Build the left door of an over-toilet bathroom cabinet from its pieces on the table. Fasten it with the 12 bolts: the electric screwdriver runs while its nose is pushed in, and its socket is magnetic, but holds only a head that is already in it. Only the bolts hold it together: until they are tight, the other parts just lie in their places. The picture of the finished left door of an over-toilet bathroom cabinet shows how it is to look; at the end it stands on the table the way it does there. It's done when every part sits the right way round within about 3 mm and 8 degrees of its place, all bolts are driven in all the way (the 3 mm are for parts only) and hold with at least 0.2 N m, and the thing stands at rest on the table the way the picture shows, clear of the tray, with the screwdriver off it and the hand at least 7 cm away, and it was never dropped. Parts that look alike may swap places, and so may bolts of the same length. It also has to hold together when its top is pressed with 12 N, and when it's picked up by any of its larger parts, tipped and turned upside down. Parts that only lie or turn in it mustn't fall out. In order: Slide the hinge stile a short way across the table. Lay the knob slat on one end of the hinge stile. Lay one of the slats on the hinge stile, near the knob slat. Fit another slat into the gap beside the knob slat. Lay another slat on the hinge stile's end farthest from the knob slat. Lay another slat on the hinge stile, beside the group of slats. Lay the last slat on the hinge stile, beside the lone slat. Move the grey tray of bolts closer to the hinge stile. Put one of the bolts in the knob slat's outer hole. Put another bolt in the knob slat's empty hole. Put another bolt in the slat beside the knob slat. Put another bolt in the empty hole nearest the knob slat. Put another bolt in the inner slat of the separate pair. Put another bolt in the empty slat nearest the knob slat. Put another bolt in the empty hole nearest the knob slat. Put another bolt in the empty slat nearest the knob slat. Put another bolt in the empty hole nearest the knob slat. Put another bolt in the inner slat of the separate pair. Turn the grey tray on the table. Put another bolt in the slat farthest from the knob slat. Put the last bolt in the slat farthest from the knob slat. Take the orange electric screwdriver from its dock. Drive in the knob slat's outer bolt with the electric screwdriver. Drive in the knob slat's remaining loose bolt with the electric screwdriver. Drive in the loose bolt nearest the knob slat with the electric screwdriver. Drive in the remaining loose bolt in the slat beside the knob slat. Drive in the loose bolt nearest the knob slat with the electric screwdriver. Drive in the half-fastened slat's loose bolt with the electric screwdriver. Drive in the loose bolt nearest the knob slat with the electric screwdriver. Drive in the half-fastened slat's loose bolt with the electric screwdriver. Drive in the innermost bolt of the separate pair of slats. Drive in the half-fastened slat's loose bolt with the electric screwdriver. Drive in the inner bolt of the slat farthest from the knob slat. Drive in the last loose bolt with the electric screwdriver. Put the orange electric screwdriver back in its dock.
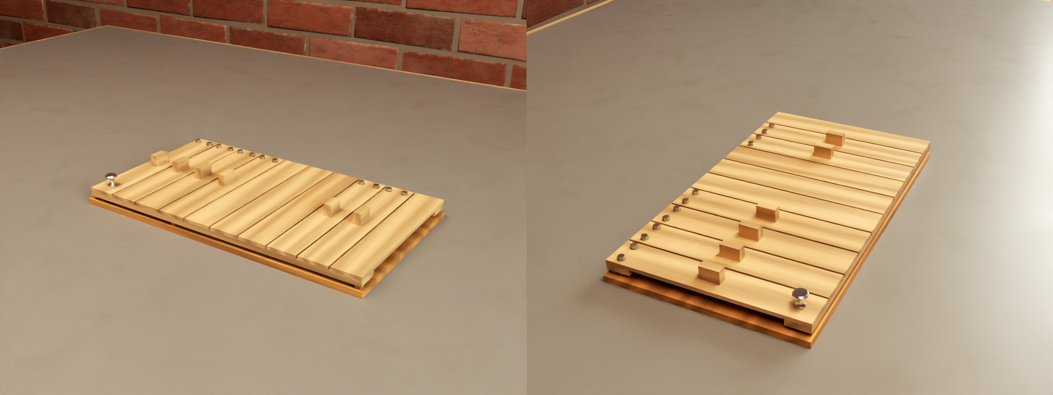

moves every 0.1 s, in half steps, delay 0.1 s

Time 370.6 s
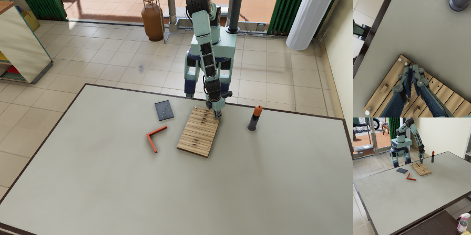C553 R545747439517598509548500412006e517602472

R500500500500500500505
hold
hold
hold
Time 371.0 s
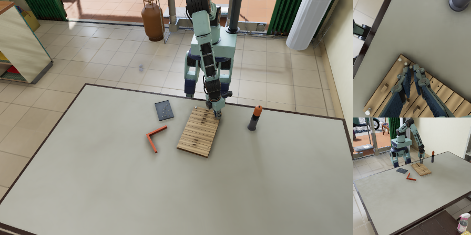C553 R545747439517598509548500412011e517601472

hold
hold
hold
hold
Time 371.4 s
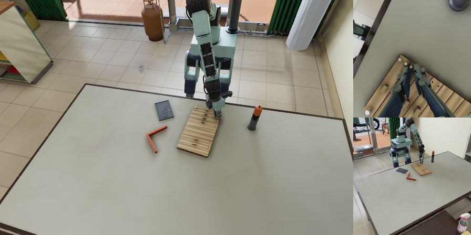C553 R545747439517598509548500412011e517602472

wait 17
R500498500
R498492500
R496484501500498500500
R490474502499494502500
R481468506497488505500
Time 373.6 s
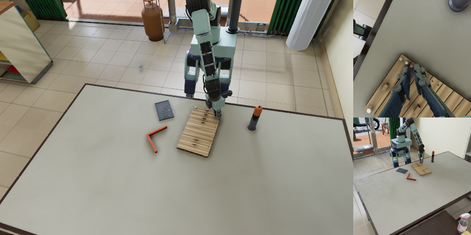C553 R545745439517598509549500413011e517600473

R469470515496480507500
R453478525492472510503
R435484531489462513500
R422490535487454515500
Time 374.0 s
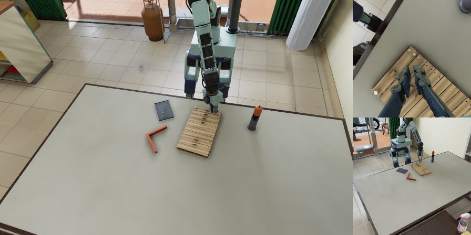C553 R538739442510599507561499421012e517593479

R417496534485452516497
R415500532483452514500
R414498536480450513500
R414498538478450511500
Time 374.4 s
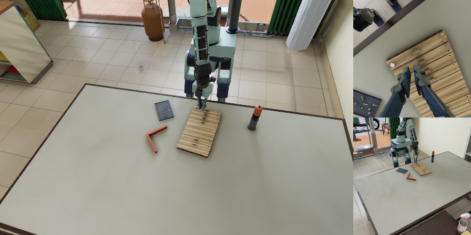C553 R517738451498600494588499452010e516585487

R414498538478452509500
R414498536479452507500
R410496537479450505500e454500521
R412496537478452503500
